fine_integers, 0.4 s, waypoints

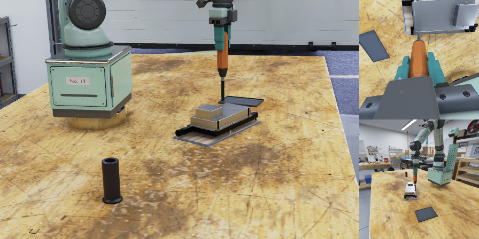R 421 69 254, 1 0 -100, -35 -94 0, 32. Camera 637 -1728 570, -19 94 -30, 98 19 -2
42066,6916,25418,30913,-5512,96,3233

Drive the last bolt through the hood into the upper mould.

41983,7013,23179,30729,-6463,108,45
